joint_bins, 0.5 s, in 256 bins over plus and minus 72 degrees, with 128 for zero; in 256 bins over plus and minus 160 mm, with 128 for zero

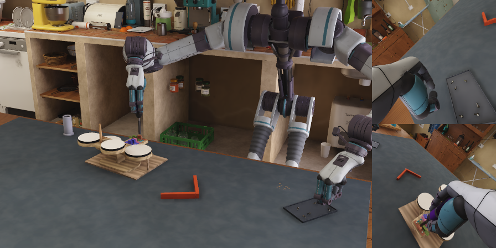R joints 36 66 5 120 71 -76 7, 612 -423 966, -2 1 -100, 93 36 -2, 25, tips 22 36 153, 33 80 154, 8 82 154. L joints 72 59 -47 96 66 -56 3, 781 362 831, 0 0 -100, -91 42 0, 0, tips 24 -44 134, 27 -72 136, 9 -54 93. Torso joints 420. Base. Camera 2017 472 1547, -84 -41 -37, -44 90 0

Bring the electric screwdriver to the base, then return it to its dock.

146 122 118 105 155 121 101 21 128 128 128 128 128 128 128 128 128 128 128 128 128 128 128 128 0 128 128 128 128 128 128 128 128 128 128 128 128 128
